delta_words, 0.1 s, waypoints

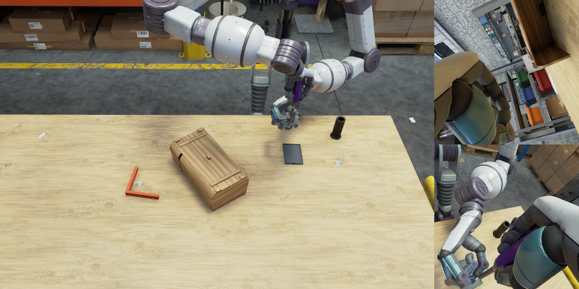R 286 909 1083, -3 100 -2, 78 4 62, 19, tips 22 37 153, 33 77 154, 9 77 154. L 285 1064 1079, 18 15 -97, 97 14 20, 0, tips 24 -49 133, 28 -66 135, 9 -54 87. Base. Camera 1260, 1 73 68, 100 -1 0

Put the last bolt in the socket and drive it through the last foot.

R right 5 down 1 away 2 tipaway 1 ccw 1 close 15t501515496i498491497m500491496 L left 1 away 2 tipnear 1 open 1t500499500i500500500m500500500 B500500500
